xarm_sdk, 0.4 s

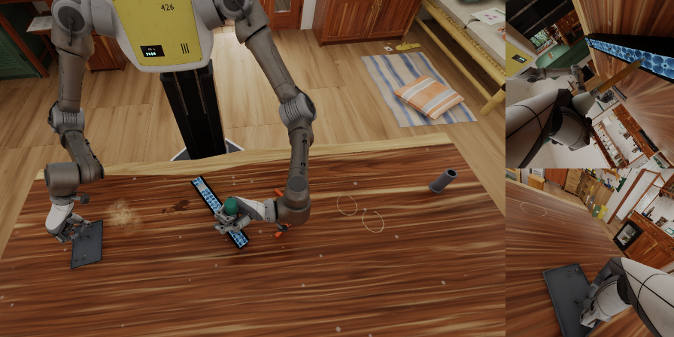R 578 -355 35, 0 12 -99, 70 -71 -8, 0, tips 18 40 122, 19 62 124, 7 47 80, -11 44 72. L 682 112 181, 58 -82 -3, 82 58 4, 0, tips 22 -63 116, 21 -40 74, 6 -39 73, -10 -36 67. Base. Camera 954 203 869, -56 4 -83, 11 99 -2
right.set_servo_cartesian([578.2, -355.2, 35.0, -175.2, -4.9, 44.5])
right.set_gripper_position(0)
right.move_thumb(17.9, 39.5, 122.1)
right.move_index(18.9, 61.7, 123.5)
right.move_middle(7.0, 46.9, 80.1)
right.move_ring(-11.0, 43.5, 71.6)
left.set_servo_cartesian([682.1, 112.0, 181.2, 134.1, 87.1, 79.3])
left.set_gripper_position(0)
left.move_thumb(22.3, -63.3, 115.8)
left.move_index(21.4, -40.0, 73.6)
left.move_middle(5.7, -39.1, 73.1)
left.move_ring(-10.1, -36.0, 66.6)
base.move(0.0, 0.0, 0.0)

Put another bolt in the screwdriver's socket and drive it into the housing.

right.set_servo_cartesian([578.0, -355.4, 35.4, -175.2, -4.9, 44.5])
right.move_thumb(18.0, 39.4, 122.1)
right.move_index(18.8, 61.5, 123.6)
right.move_middle(6.3, 46.8, 79.9)
right.move_ring(-11.1, 43.7, 71.0)
left.set_servo_cartesian([682.8, 110.5, 176.8, 138.6, 86.8, 83.8])
left.move_thumb(23.5, -71.1, 110.9)
left.move_index(22.4, -46.9, 60.7)
left.move_middle(5.4, -50.1, 64.1)
left.move_ring(-11.0, -44.9, 58.6)
base.move(0.1, -0.1, 0.0)
